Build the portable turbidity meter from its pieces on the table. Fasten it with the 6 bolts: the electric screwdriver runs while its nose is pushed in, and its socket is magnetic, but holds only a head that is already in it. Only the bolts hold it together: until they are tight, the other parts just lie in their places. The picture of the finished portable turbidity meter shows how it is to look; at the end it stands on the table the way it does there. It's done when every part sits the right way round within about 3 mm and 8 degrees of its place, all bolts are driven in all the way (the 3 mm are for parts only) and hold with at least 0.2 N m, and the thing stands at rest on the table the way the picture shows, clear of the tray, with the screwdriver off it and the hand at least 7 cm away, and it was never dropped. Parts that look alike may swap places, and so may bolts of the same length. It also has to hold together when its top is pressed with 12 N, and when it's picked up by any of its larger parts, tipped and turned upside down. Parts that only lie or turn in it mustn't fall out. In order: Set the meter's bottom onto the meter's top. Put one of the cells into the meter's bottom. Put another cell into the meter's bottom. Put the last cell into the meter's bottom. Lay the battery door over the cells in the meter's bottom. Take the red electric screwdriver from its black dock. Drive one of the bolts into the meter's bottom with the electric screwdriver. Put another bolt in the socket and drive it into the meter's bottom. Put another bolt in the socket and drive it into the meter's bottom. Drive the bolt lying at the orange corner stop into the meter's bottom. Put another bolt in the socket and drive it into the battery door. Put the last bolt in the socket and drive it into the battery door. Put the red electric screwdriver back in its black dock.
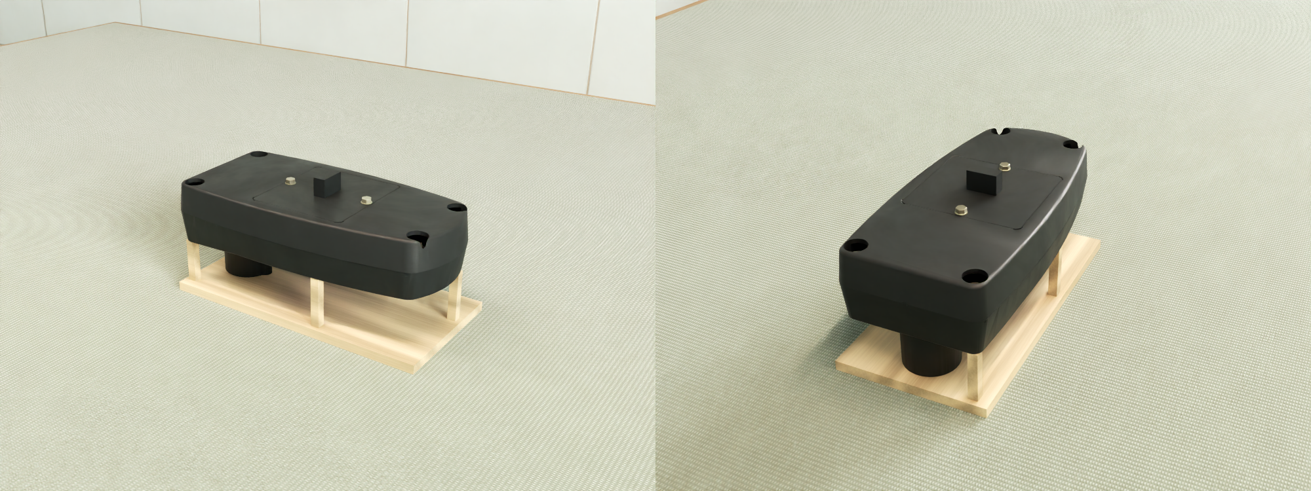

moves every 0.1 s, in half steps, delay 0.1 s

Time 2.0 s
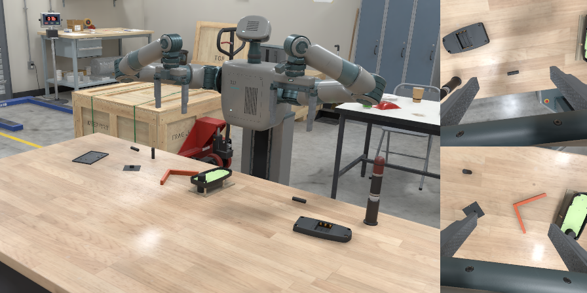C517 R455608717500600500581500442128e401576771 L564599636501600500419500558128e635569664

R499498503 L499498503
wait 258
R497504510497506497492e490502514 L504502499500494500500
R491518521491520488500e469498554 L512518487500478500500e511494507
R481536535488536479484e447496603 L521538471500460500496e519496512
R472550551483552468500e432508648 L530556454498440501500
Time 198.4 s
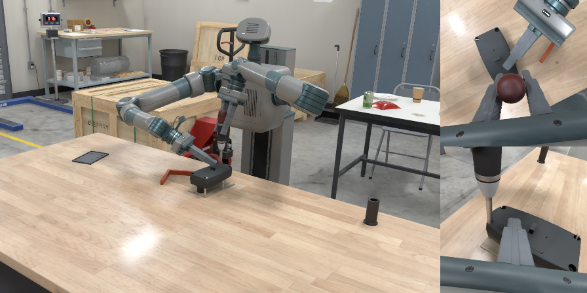C517 R502654687585546476473499404000e401623776 L505624696472594479443501582033e583577652

L501512502
L503514501
hold
hold
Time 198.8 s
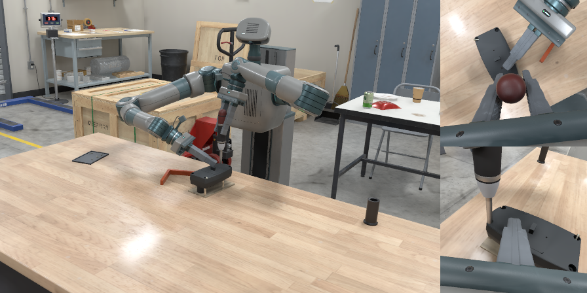C517 R502654687585546475473499404000e401622776 L505624696472594479443501582033e584577652

hold
L501514502
hold
hold
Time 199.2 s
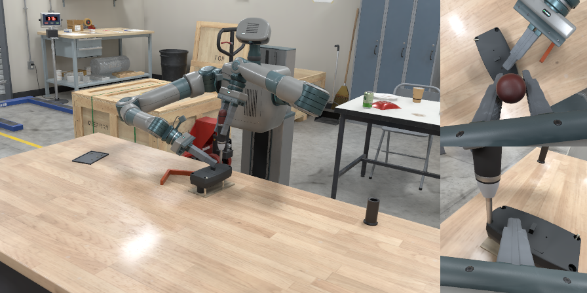C517 R502654687585546475473499404000e401622776 L505624696472594479443501582033e584578652

L501514502
hold
hold
hold
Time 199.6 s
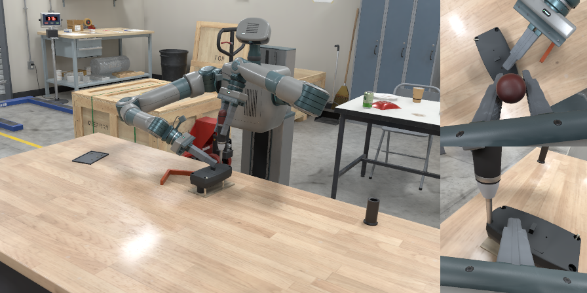C517 R502654687585546475473499404000e401622776 L505625696472594479443501582033e584578652

hold
hold
hold
hold
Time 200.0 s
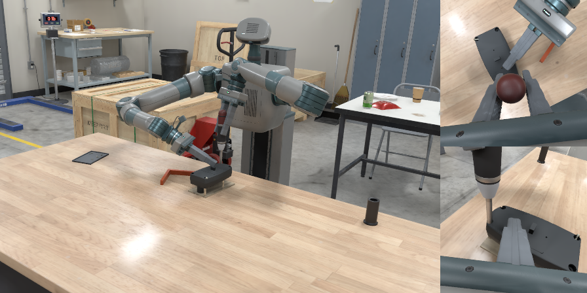C517 R502654687585546475473499404000e401622776 L505625696472594479443501582033e583578652

hold
hold
hold
hold
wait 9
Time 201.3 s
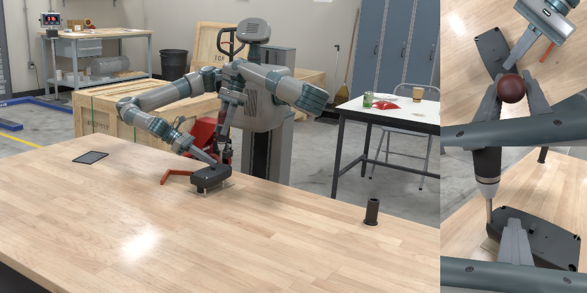C517 R502654687585546475473499404000e401622776 L505625696472594479443501582033e583578652

hold
hold
hold
hold
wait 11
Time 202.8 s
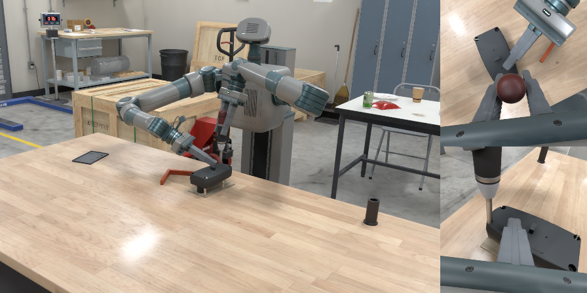C517 R502654687585546475473499404000e401622776 L505625696472594479443501582033e583578652

hold
hold
hold
hold
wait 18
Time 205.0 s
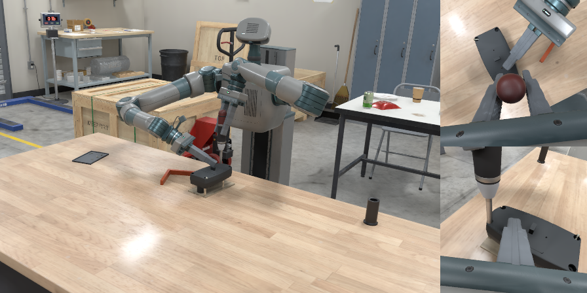C517 R502654687585546475473499404000e401622776 L505625696472594479443501582033e583578652

hold
hold
hold
hold
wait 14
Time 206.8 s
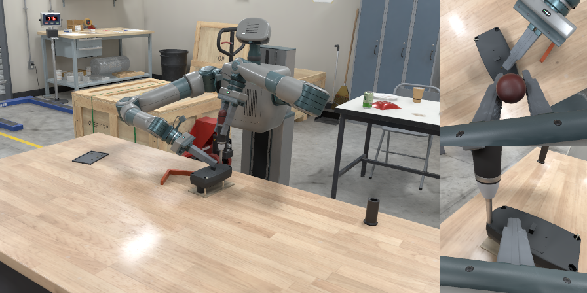C517 R502654687585546475473499404000e401622776 L505625696472594479443501582033e583578652

hold
hold
hold
hold
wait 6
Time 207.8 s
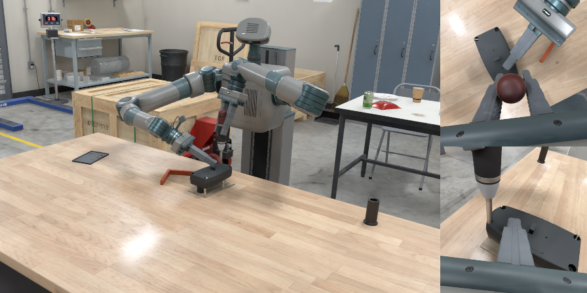C517 R502654687585546475473499404000e401622776 L505625696472594479443501582033e583578652

hold
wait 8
L501508502
L503500501
L503490501
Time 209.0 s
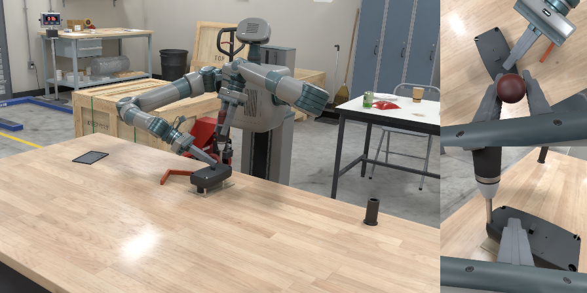C517 R502654687585546476473499404000e401622776 L505624696472594479443501582033e584578652

L501480502
L501476502
L501470502
R501498504 L501452502
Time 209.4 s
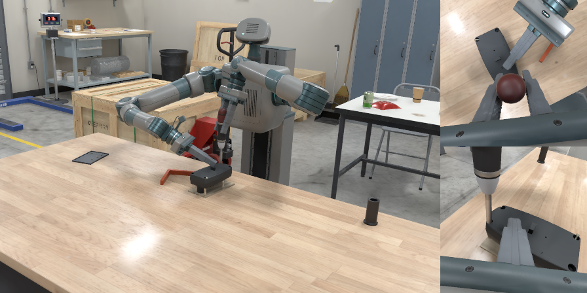C517 R502654686585546475473499404000e401622776 L505622696473594480443501582033e584576652

R501482502501500504514 L502432499
R498464490509502514508 L513414478
R495448474519506527500 L528406451e560462507
R492452456532514544503 L547412422e595474507
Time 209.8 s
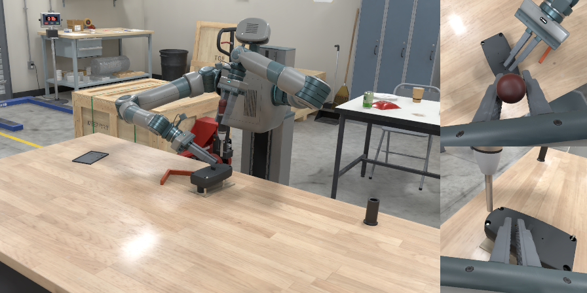C517 R501650685582552477472502404006e401615772 L507610693473594480443501582033e587569653

R488466440539520558514 L560428405
R483478432542526565500 L567440393
R477482428542528572508 L566446387e604516510
R472482427540532572500 L566446387e603500519
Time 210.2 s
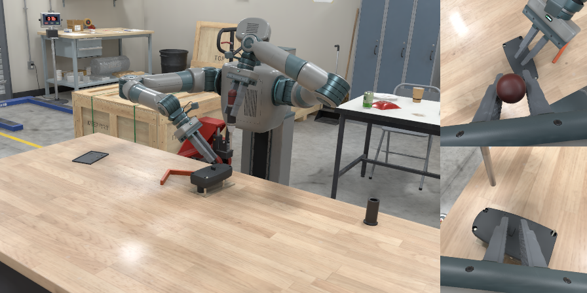C517 R499645674558580484458512410028e412586755 L517599676472594481443500582033e605569655

R472480427537534574507 L565446390498500501500e596492521
R472482427533536575500 L559450403
R472486427529536577500 L549456421
R476500443520530563500 L533470447498500501500
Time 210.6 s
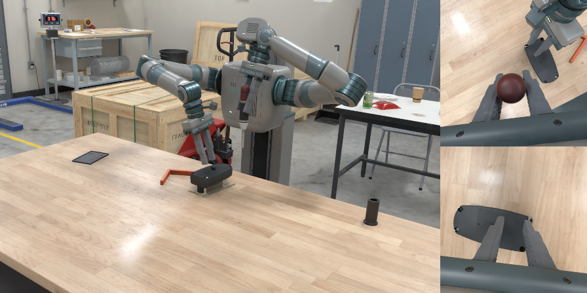C517 R494643660513599497435506424035e439566738 L527591657472594481444500583033e618568658

R485518465511518541500
R491522486503508520500
hold
R497506503
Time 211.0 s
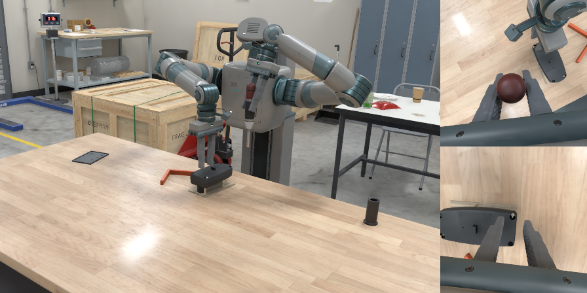C517 R493646657500600500431500428035e452565731 L528590655472594480444501583033e620568658

hold
L503496503
hold
hold
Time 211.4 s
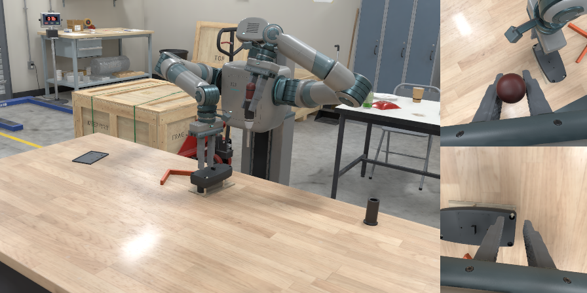C517 R493646657500600500431500428035e452565731 L529590655472594480444501583033e620569658

hold
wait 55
R499500503500500500475
R500512504500502500500
R500526506
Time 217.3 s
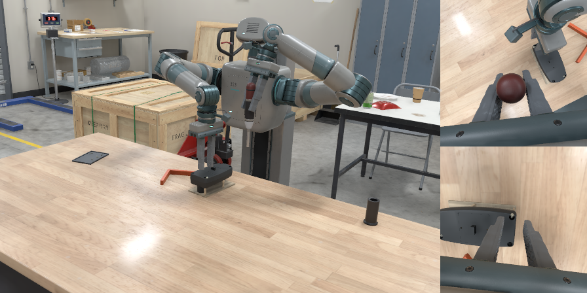C517 R493647657500600500431500428009e452565731 L529590655472594480444501583033e620569658

R503538507
R503544507500502500500
R503540507
R500532506
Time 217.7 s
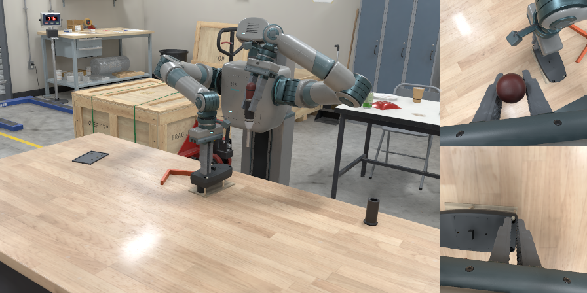C517 R493653658500600500430500429010e452569731 L529590655472594480444501583033e620569658

R500520504
R500514504
hold
hold
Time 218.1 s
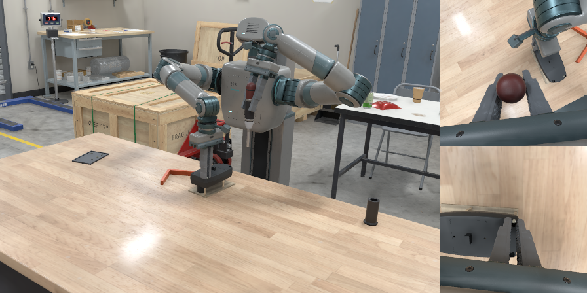C517 R493656658500600500430500429010e451570730 L529590655472594480444501583033e620569658

hold
hold
hold
hold
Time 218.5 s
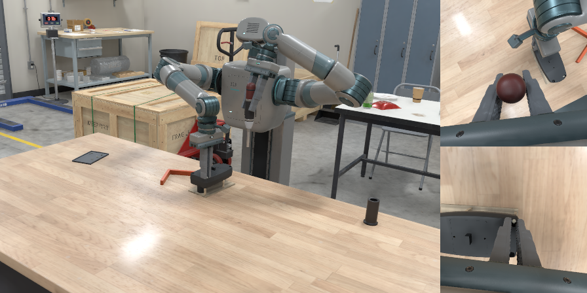C517 R493656658500600500430500429010e451570730 L529590655472594480444501583033e620569658

Re499522496
hold
hold
hold
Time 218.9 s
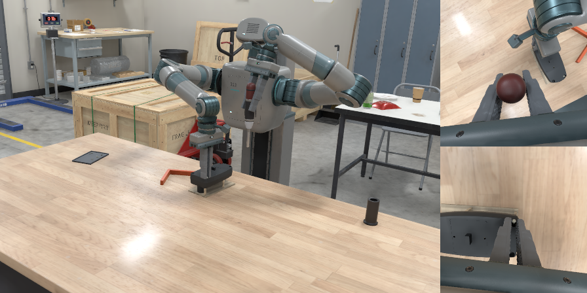C517 R493656658500600500430500429010e451572730 L529590655472594480444501583033e620569658

hold
hold
hold
hold
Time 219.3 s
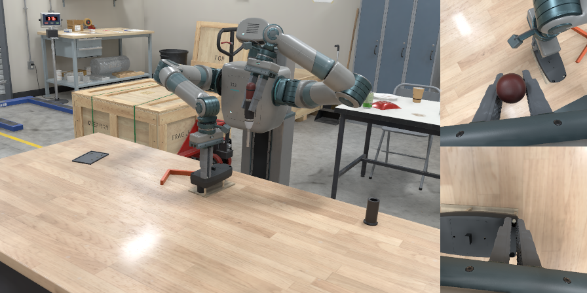C517 R493656658500600500430500429010e451572730 L529590655472594480444501583033e620569658

hold
hold
hold
hold
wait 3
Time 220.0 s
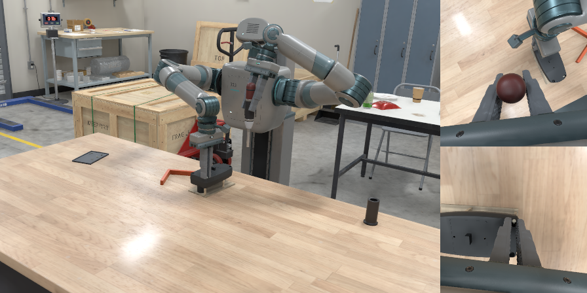C517 R493656658500600500430500429010e451572730 L529590655472594480444501583033e620569658

hold
hold
hold
hold
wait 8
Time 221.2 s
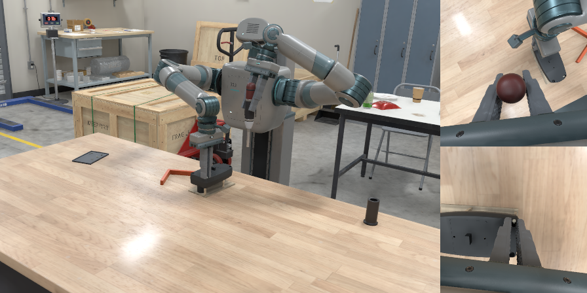C517 R493656658500600500430500429010e451572730 L529590655472594480444501583033e620569658

hold
hold
hold
R499502503500502500490
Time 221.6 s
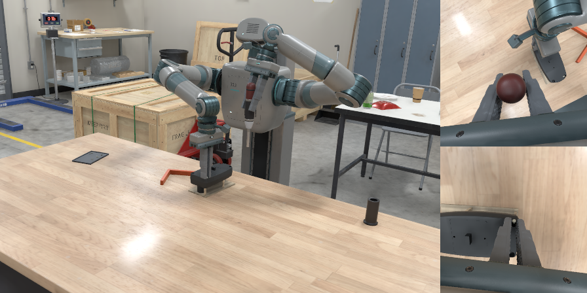C517 R493656658500600500430500429010e451572730 L529590655472594480444501583033e620569658

hold
hold
hold
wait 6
Re499516496
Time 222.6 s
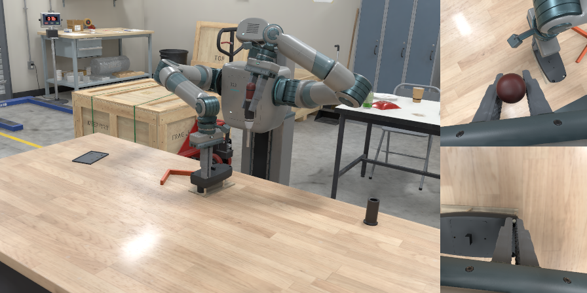C517 R493656658500600500429500429006e451572730 L529590655472594480444501583033e620569658

hold
hold
hold
hold
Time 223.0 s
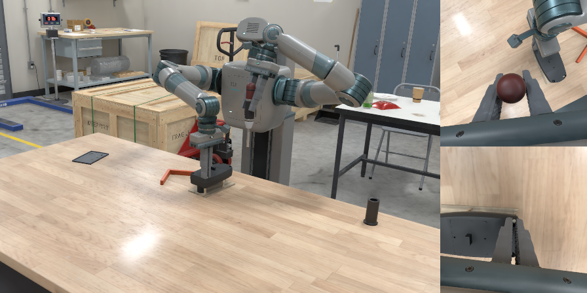C517 R493656658500600500429500429006e450573730 L529590655472594480444501583033e620569658

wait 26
R499500503
R499496503
R499490503
R499484503
R500478504
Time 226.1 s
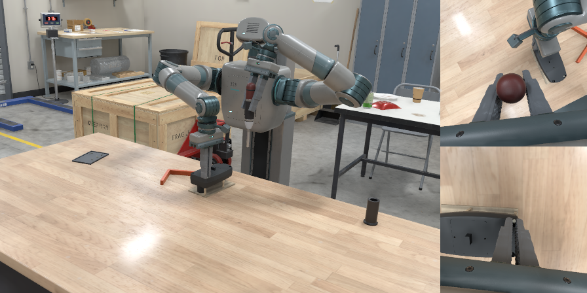C517 R493655658500600500429500429006e450573730 L529590655472594480444501583033e620569658

R500478504
R500480504
R499484503
R499488503
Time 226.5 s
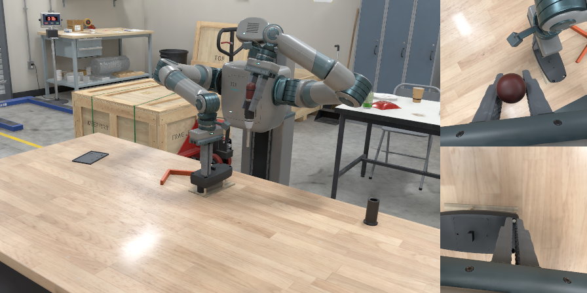C517 R493653658500600500429500429006e450571731 L529590655472594480444501583033e620568658

hold
hold
hold
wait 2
Re499520496
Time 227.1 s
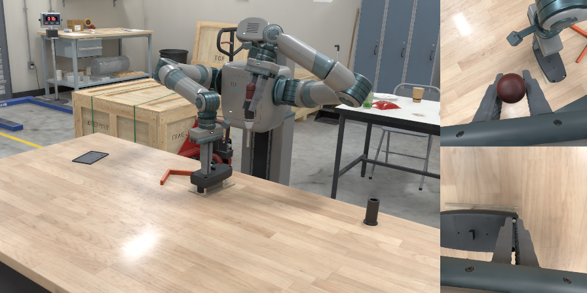C517 R493652658500600500429500429006e450571731 L529590655472594480444501583033e620568658

hold
hold
hold
hold
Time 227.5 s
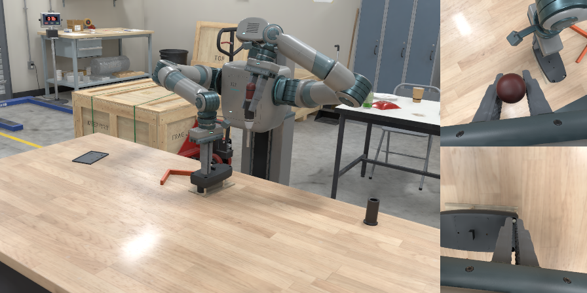C517 R493652658500600500429500429006e450572731 L529590655472594480444501583033e620569658

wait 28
R500494504
R490476508501498502500
R479454517
R447454535502496506500
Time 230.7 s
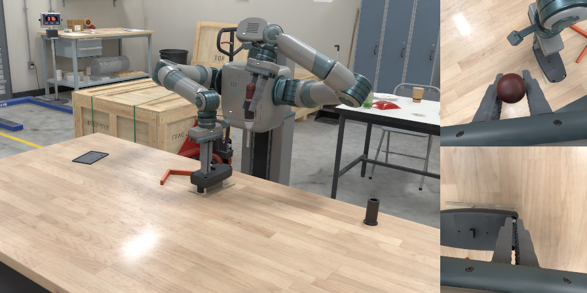C517 R492649659499600500430500429006e449571731 L529590655472594480444501583033e620569658

R416472555504494509500
R390492572506492511500
R380506578507492512500
R376508579509492512500
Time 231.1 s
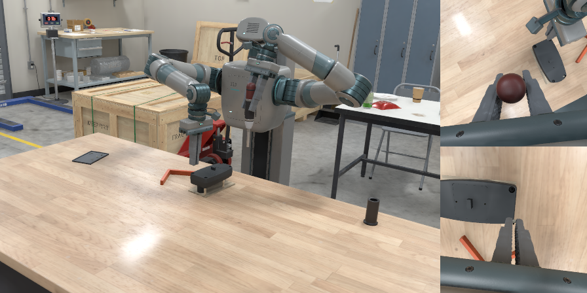C517 R476646668494600502433497426006e437567739 L529590655472594480444501583033e620569658

R377510581509492514500
R377508581509490514500
R377508583509490514500e432490562
R379508580509492514500
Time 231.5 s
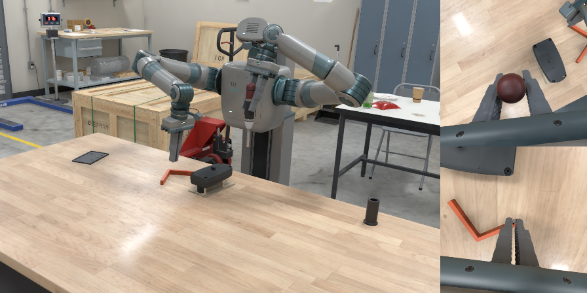C517 R456648681486599506437496423006e423565749 L529590655472594480444500583033e620569658

R379510580509492512500
R379510580509492512500
R379512580509492512500
R375512582509492514500
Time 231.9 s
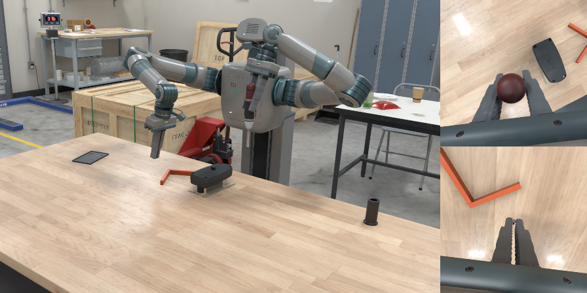C517 R436650693479597510441495419006e412564761 L529590655472594480444501583033e620569658

R372512581509492514500e447500569
R372512581509492514500
R376512579509490514500
R376514579509492514500
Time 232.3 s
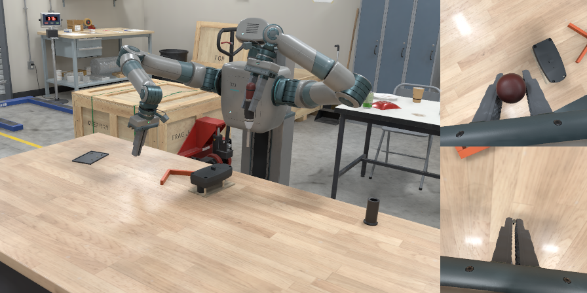C517 R413653708471595514446495416006e404564773 L529590655472594480444501583033e620569658

R379512580509492512500
R375512582509492512500e460506571
R373510582509492512500
R373508582509492514500
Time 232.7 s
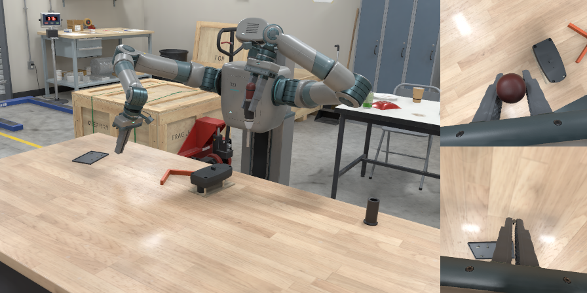C517 R392655721464592517450496413006e396565786 L529590655472594480444501583033e621569658

R375506582509492514500
R376506579511492513500
R377508577511492513500
R379514576511492511500e473536564
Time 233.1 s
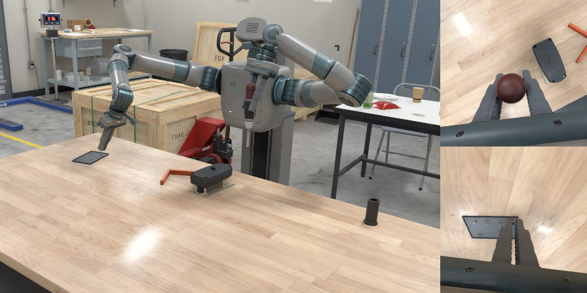C517 R372657733457588520454498411006e391567797 L529590655472594480444501583033e621569658

R385520574509492512500
R411534559508494510500
R447544540
R477538519
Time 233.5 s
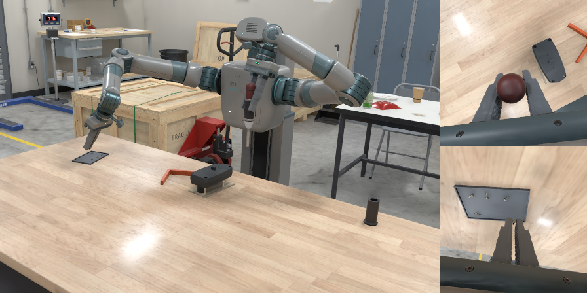C517 R359661741453585522457500410006e388573806 L528590655472594480444501583033e621569658

hold
hold
hold
hold
hold
